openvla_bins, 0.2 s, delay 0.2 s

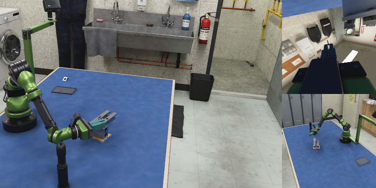R -177 136 1304, 82 -19 53, -56 -44 70, 6. Camera 832, 6 -90 -42

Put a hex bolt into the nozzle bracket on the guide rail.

120 120 142 127 129 127 1
